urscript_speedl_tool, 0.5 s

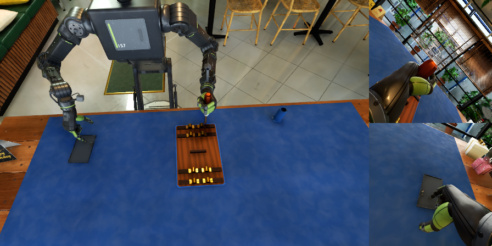R -509 782 458, 27 96 7, -26 15 -95, 53, tips 16 1 124, 15 93 125, 6 43 74, -10 40 66, -22 39 60. L 37 619 452, -70 -5 -71, -71 12 69, 0, tips 35 -64 102, 20 -37 68, 5 -36 68, -9 -32 64, -22 -30 61. Base. Camera 824, -2 85 53, 100 2 0

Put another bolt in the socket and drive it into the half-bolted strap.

speedl(in_tool([-0.001, -0.009, 0.020, 0.00, 0.01, -0.02]), a=5) # right
rq_move(114) # right
set_thumb([-0.002, 0.001, 0.000]) # right
set_index([0.000, 0.000, 0.000]) # right
set_middle([0.000, 0.000, 0.000]) # right
set_ring([0.000, 0.000, 0.000]) # right
set_little([0.000, 0.000, 0.000]) # right
speedl(in_tool([0.000, 0.000, 0.000, 0.00, 0.00, 0.00]), a=5) # left
rq_move(255) # left
set_thumb([0.000, 0.000, 0.000]) # left
set_index([0.000, 0.000, 0.000]) # left
set_middle([0.000, 0.000, 0.000]) # left
set_ring([0.001, -0.002, 0.000]) # left
set_little([0.000, 0.000, 0.000]) # left
set_base([0.000, 0.000, 0.000])
